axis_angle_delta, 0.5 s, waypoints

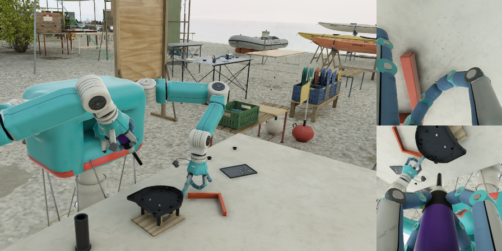R 389 -148 330, -17 61 -78, -99 -10 14, 28, tips 0 -22 120, 21 0 119, 0 19 119, -21 0 120. L 390 221 21, -1 0 -100, -100 9 1, 0, tips 0 6 111, 84 0 118, 0 -5 110, -88 0 116. Base. Camera 1049 -732 675, -57 76 -32, 79 61 5

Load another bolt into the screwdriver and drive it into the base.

right position: 0.0 0.0 0.1; rotation: -0.60 -0.77 -0.22 0.1; gripper: 1.3; thumb: 0.0 2.6 -1.6; index: -3.5 -0.5 -2.7; middle: 0.0 -3.0 -2.1; ring: 3.5 -0.5 -2.7
left position: 0.0 0.0 0.0; thumb: 0.0 -0.1 0.0; index: 0.4 0.0 -0.3; middle: 0.0 0.5 -0.5; ring: 0.0 0.0 0.0
base: 0.0 0.0 0.0
